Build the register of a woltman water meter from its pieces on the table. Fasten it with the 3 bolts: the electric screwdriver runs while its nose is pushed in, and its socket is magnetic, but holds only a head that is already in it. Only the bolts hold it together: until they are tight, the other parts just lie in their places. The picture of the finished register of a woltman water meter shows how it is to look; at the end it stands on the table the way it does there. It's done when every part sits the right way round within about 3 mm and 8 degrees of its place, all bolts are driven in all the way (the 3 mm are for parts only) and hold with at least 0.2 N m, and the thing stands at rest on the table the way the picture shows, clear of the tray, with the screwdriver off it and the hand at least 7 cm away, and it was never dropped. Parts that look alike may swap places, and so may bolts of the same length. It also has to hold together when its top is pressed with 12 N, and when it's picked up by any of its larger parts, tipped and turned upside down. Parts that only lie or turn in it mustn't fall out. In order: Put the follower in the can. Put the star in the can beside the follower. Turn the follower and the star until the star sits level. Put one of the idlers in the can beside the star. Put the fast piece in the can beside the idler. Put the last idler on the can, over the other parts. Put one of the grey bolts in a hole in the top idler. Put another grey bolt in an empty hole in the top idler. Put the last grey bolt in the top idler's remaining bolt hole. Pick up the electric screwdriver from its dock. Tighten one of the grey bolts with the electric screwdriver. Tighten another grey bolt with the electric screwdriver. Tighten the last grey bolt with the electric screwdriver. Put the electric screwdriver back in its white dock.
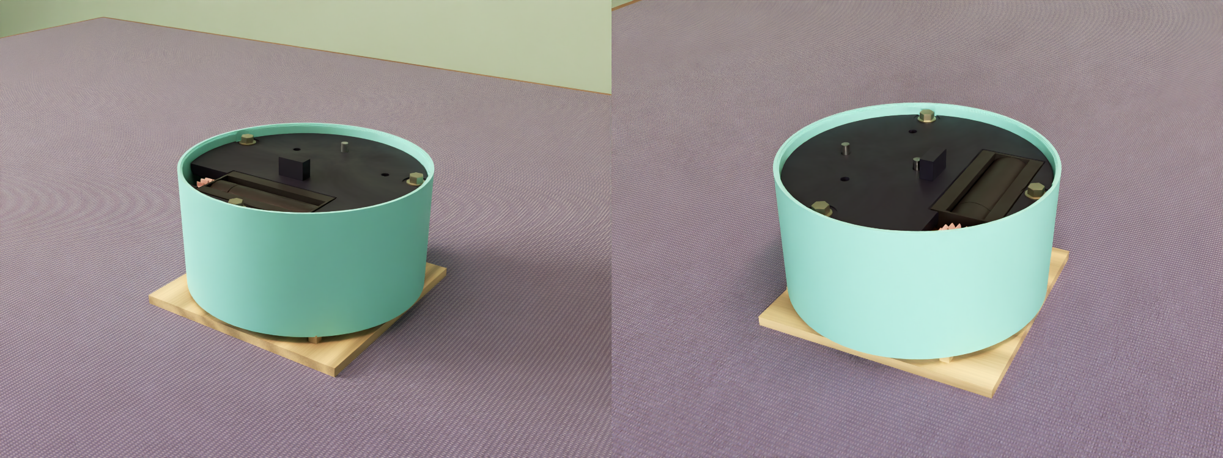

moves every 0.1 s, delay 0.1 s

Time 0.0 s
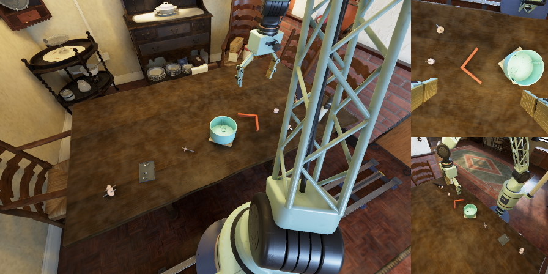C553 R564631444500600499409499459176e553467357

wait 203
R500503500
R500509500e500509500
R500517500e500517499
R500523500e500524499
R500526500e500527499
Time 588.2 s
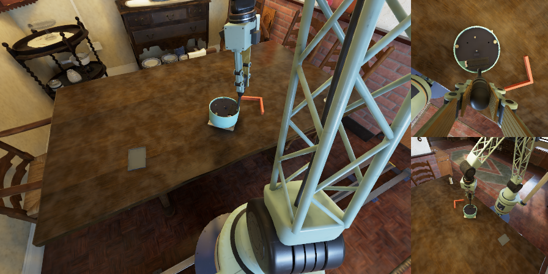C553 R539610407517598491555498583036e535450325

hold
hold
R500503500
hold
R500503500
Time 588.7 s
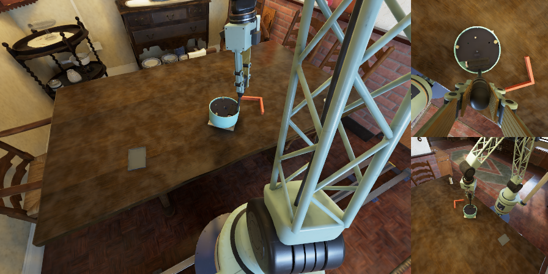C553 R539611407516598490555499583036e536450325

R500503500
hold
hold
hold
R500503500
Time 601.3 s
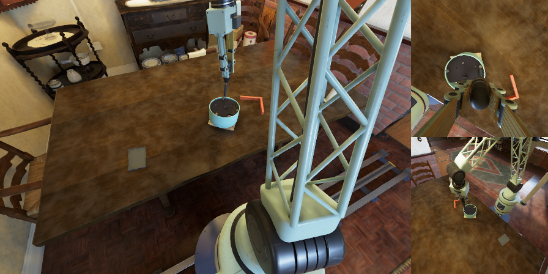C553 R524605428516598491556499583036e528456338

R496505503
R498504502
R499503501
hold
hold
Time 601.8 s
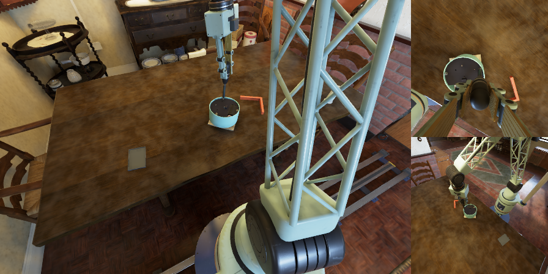C553 R523608429516598491556499583036e527458340

hold
hold
hold
R500500501
R500502501
R500504500
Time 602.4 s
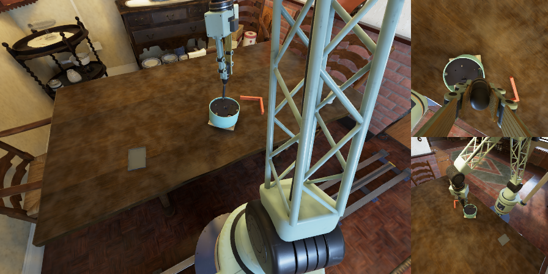C553 R523608429516598491556499583036e527458340

R501504499
R501503500
R500504501
R500505501
R500505501
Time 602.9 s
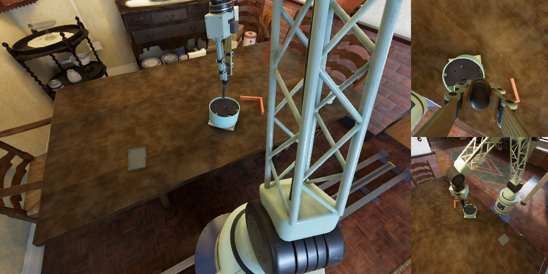C553 R523610429516598491556499583036e527458341

R501505500
R500505501
hold
R500503501
hold
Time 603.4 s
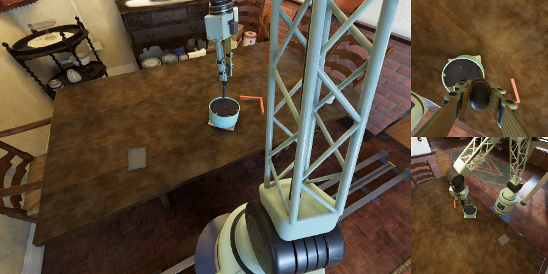C553 R523611429516598490556499583036e527459342

R501504500
hold
hold
R501503500
hold
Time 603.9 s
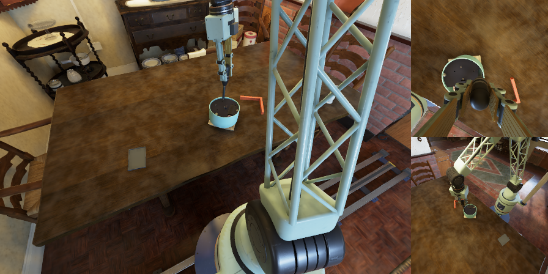C553 R523611429516598491556499583036e527459342

hold
R500503500
hold
R499503500
hold
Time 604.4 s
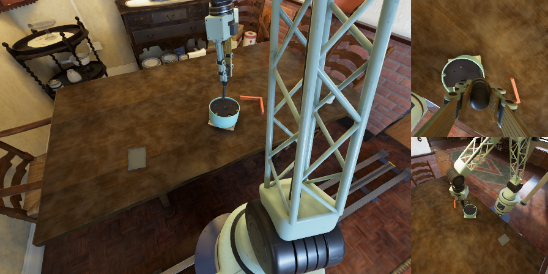C553 R523611429516598491556499583036e527459342

R500504501
hold
hold
hold
hold
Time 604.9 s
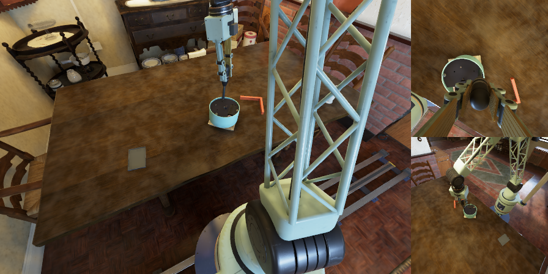C553 R523612429516598490556499583036e527459343

hold
R501503500
hold
hold
R501503501
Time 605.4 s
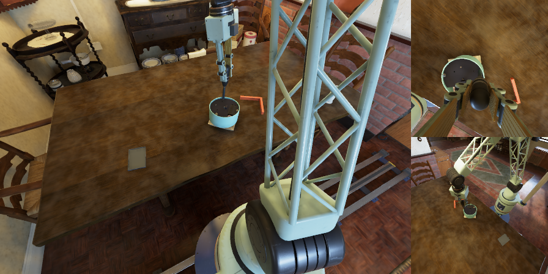C553 R523612429515598491556499583036e527459342

hold
R501504500
hold
hold
R500503500
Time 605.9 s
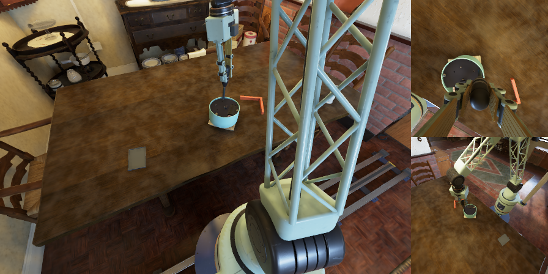C553 R523612429515598491556499583036e527459343

R500504500
hold
hold
R500504501
hold
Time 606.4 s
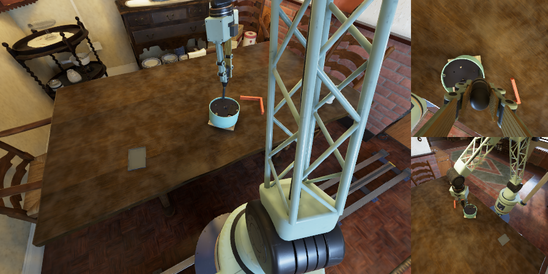C553 R523612429515598491556499583036e527459343

hold
R501504500
hold
hold
hold
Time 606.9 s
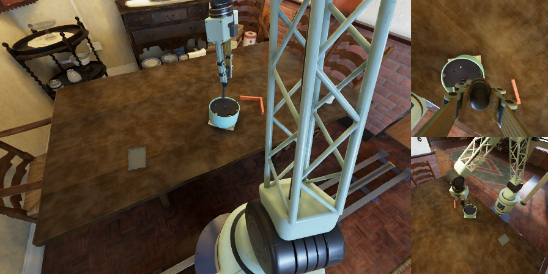C553 R523613429516598491555499583036e527459343

hold
hold
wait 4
R500502500
R500500500
R500498500501496500500
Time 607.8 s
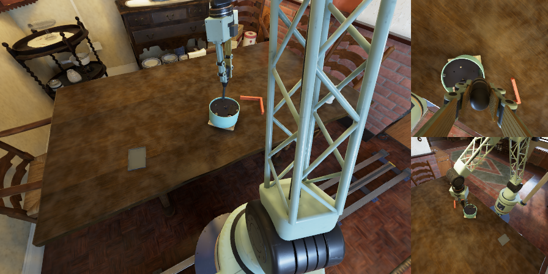C553 R523613429516598490556499583036e527459343

R500499500500490500500
R500499500500492500500
R500499501500502500500
R500498500
R500498500500497500500
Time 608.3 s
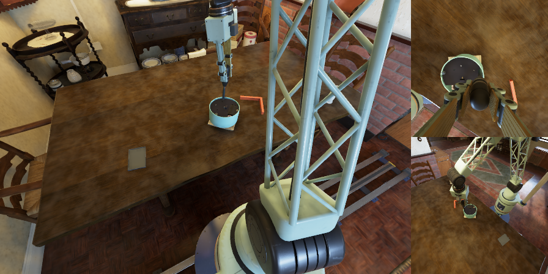C553 R523612429516598491551499586036e527458342

R500497499
R500497499501503499500
R499496500
R499496500500498500500
R499496500500495500500
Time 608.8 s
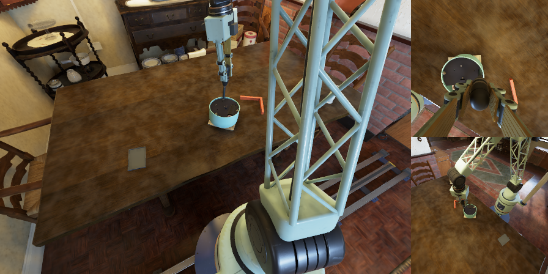C553 R523611429517598492551498586036e527458341

R500496500500500500500
R500497501500504500500
hold
hold
hold
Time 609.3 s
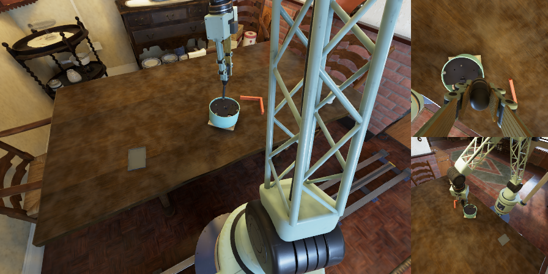C553 R523610429517598492551498586036e527458341

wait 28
R500497500
R499494499
R498491493
R496490485500501500500
R493489474
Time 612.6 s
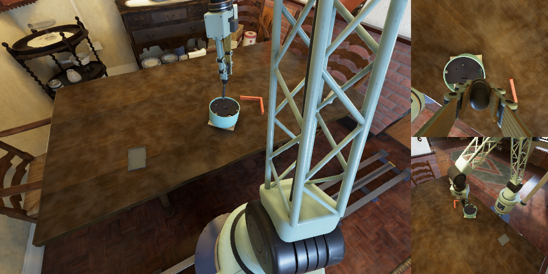C553 R522608428517598492551498586036e527457339

R490491464499501500500
R489491457499502500500
R488493454499503501500
R488496456
R490500464497502501500
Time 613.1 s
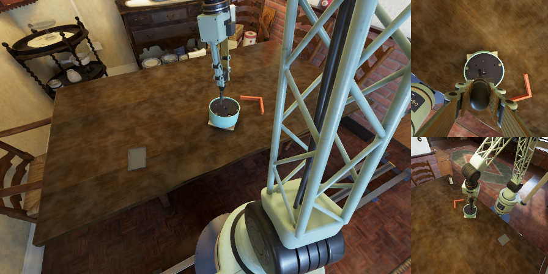C553 R517604407517598494554496584036e527449322

R493502476
R497503487
R499502495
R500501499499501500500
hold
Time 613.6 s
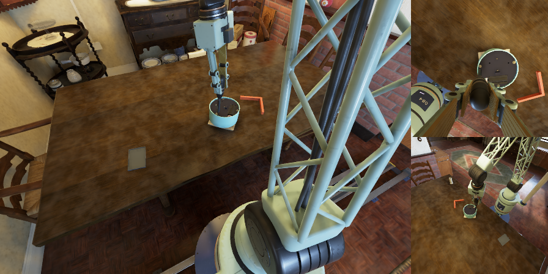C553 R514605397516598491555499584036e527447316

hold
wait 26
R499499501
R497500502
R496503503
R495505503501501500500
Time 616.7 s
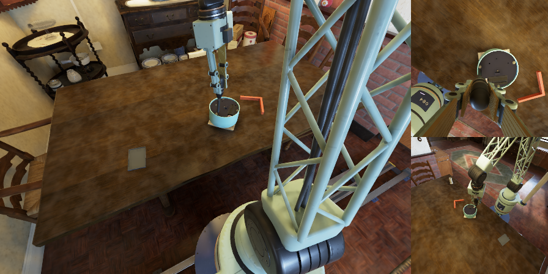C553 R514605398516598490556499583036e526447317

R496505502
R497504501
hold
hold
hold
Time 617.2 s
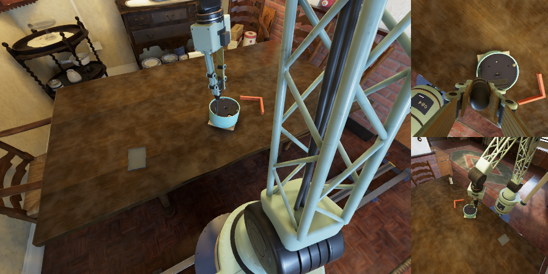C553 R512608399516598491556498583036e525448319

hold
R500500500
hold
R500501500
R500502500
R500503500
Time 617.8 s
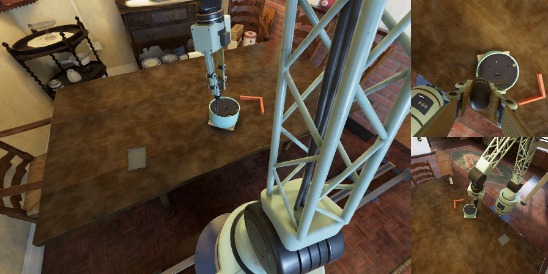C553 R512608399516598491556498583036e525448319

R500503500
R500503500
R500504499
R500505499
hold
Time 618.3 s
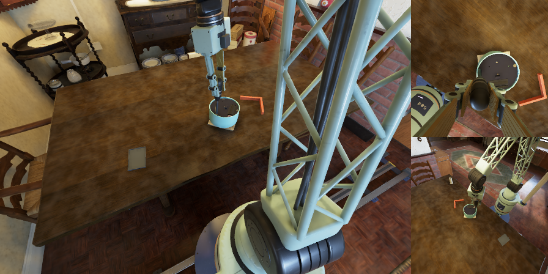C553 R512610399516598491556498583036e525449320

R500504500
hold
R500502500
R501502501
hold
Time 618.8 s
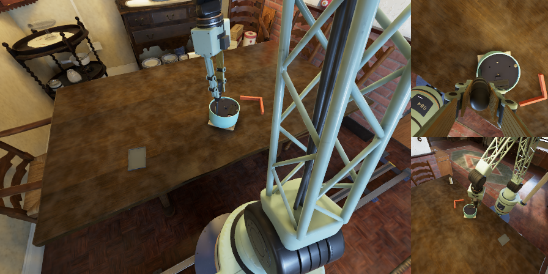C553 R512611398516598491556498583036e524449321

R500502501
R500503500
hold
hold
R500502500
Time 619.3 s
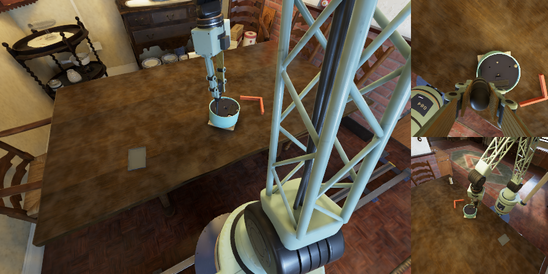C553 R512611399516598491556499583036e524449321

hold
R500503500
hold
hold
hold
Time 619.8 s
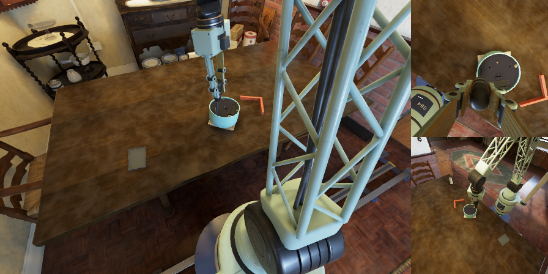C553 R512611399516598491556499583036e524449321

hold
R500503501
hold
hold
hold
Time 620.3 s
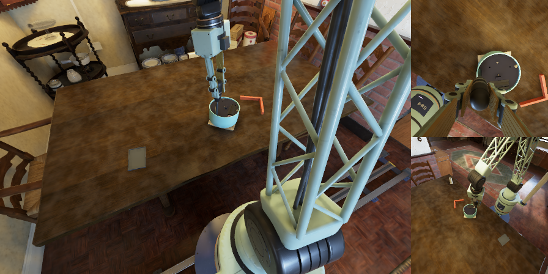C553 R512611399516598490556499583036e524449322

hold
R500503501
hold
R500503501
hold
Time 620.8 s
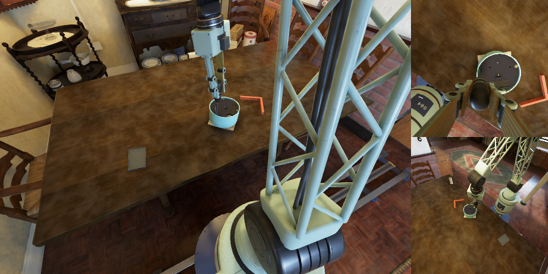C553 R512612399516598490556499583036e524449322

R500503501
R500503501
hold
R500503500
hold
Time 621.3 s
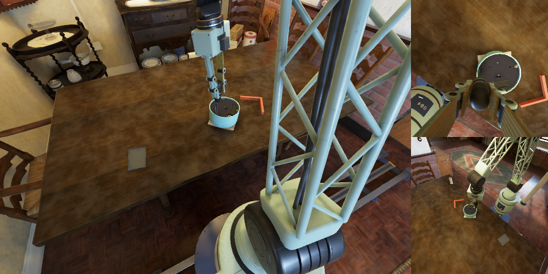C553 R512612399516598490556499583036e524450322

hold
R500503501
hold
hold
R500503500
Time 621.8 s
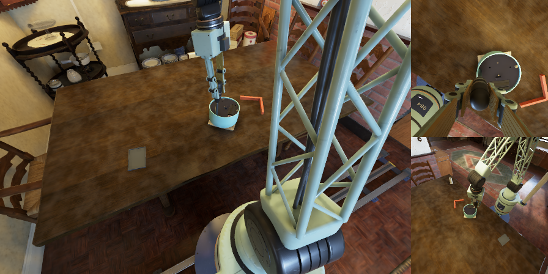C553 R512612399516598490556499583036e524450323

R500504500
hold
hold
hold
R500503501501501499500
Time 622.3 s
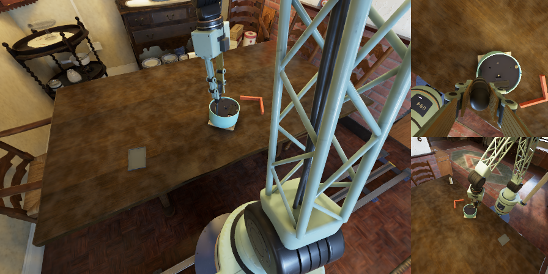C553 R512613399516598491555499583036e524450323

hold
hold
hold
hold
hold
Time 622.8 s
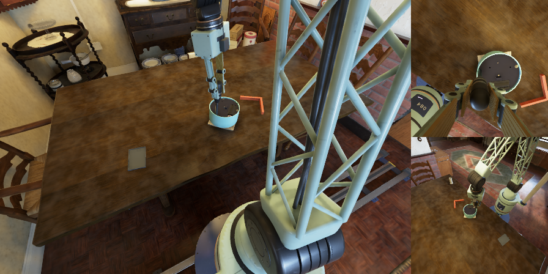C553 R512613399516598490556499583036e524450323

hold
R500502500
R500499500
R500498500501495500500
R501498500501489500500
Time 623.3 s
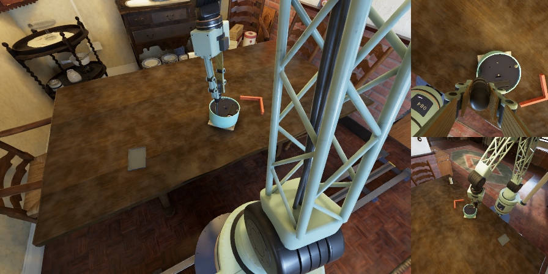C553 R512612399517598491556498583036e524450322

R500499500501494500500
R500499500501505500500
R500498501500503500500
R501497501500495500500
R501496500501497500500
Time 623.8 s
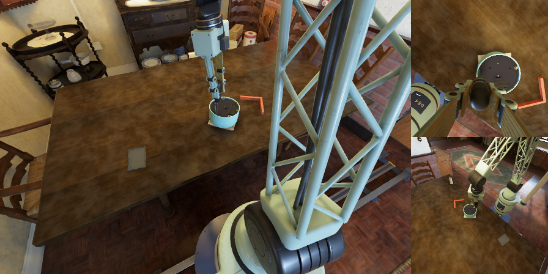C553 R512612398517598491552499585036e524449321

R501496500501506499500
R500497500500504499500
R499497500499496499500
R499496499
R499495500501501500500
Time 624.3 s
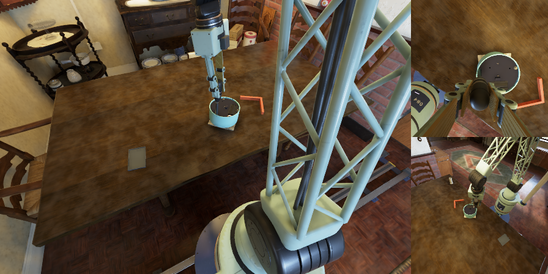C553 R512611398517598492549499587036e524449321

R500497500501504500500
hold
hold
R500499500
hold
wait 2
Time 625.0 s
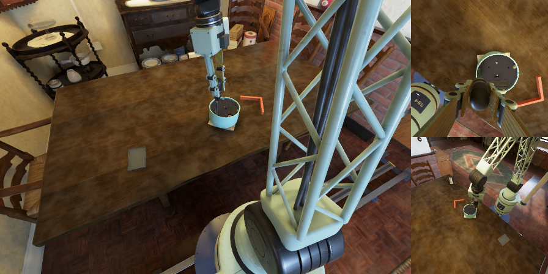C553 R512610399517598492552497585036e524449320

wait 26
R501497500
R503494501
R508490502500502500500
R514487504499504500500
R523483507499505500500
R531482510499507500500
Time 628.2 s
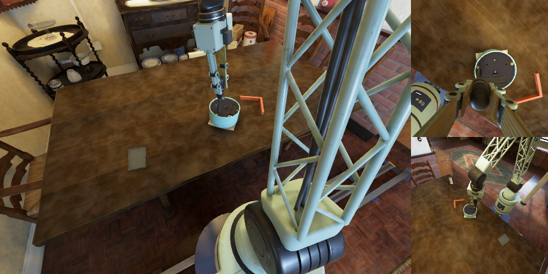C553 R515607399517598492554498584036e526448318

R541484513499509499500
R546488516499510498500
R550489514499511498500
R550489513499511497500
R552489513500511497500
